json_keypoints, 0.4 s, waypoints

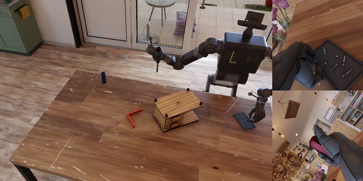R 242 -541 1179, 30 91 30, 92 -35 15, 0, tips 64 97 78, 21 40 86, 5 32 74, -10 30 69, -29 42 75. L 346 150 777, 6 -27 -96, -98 -22 0, 4, tips 18 -33 106, 18 -61 108, 7 -43 74, -9 -40 66, -21 -39 60. Base. Camera 1574 -375 2065, -70 -20 -69, -27 96 -1
{"right": {"points": [205.5, -649.6, 1143.6, 232.4, -537.3, 1177.9, 250.9, -544.4, 1180.8], "thumb": [64.5, 96.8, 77.9], "index": [21.2, 39.6, 85.7], "middle": [5.4, 32.0, 74.4], "ring": [-10.5, 30.3, 68.9], "little": [-28.5, 42.4, 74.8]}, "left": {"points": [338.1, 182.1, 892.6, 334.0, 147.3, 777.2, 357.7, 152.7, 777.3], "thumb": [17.6, -32.8, 106.4], "index": [18.3, -60.8, 107.8], "middle": [6.7, -43.3, 74.2], "ring": [-9.5, -40.4, 66.1], "little": [-21.2, -39.0, 59.8]}, "base": [0.0, 0.0, 0.000]}

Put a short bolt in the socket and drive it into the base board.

{"right": {"points": [205.7, -649.2, 1144.7, 232.6, -536.8, 1178.2, 251.1, -543.8, 1181.1], "thumb": [64.4, 95.2, 80.3], "index": [21.3, 38.4, 81.2], "middle": [4.8, 32.8, 68.4], "ring": [-10.9, 31.4, 64.2], "little": [-28.6, 42.0, 72.4]}, "left": {"points": [339.8, 171.0, 876.8, 336.4, 136.2, 761.3, 360.1, 142.3, 761.4], "thumb": [17.7, -32.6, 106.5], "index": [17.8, -60.1, 107.6], "middle": [6.7, -43.3, 74.3], "little": [-21.0, -39.0, 59.9]}, "base": [0.1, 0.0, 0.000]}
